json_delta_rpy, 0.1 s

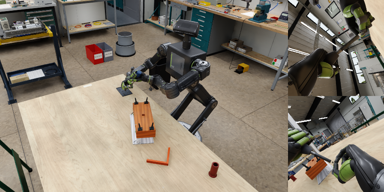R 437 -161 115, 6 98 -17, 97 -2 23, 0, tips 18 39 106, 19 51 107, 6 45 63, -10 43 56, -22 42 51. L 465 -104 240, 99 8 7, -5 96 -29, 0, tips 15 -43 124, 17 -53 123, 6 -42 80, -10 -38 76, -22 -36 74. Base. Camera 1193 1204 1103, -45 -69 -56, -84 54 2

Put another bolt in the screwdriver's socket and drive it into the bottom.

{"right": {"position": {"x": -0.5, "y": 0.6, "z": 0.8}, "thumb": {"thumb_x": 1.0, "thumb_y": 2.5, "thumb_z": -1.5}, "index": {"index_x": 0.9, "index_y": -2.5, "index_z": -2.0}, "ring": {"ring_x": -0.9, "ring_y": -0.1, "ring_z": 0.3}}}
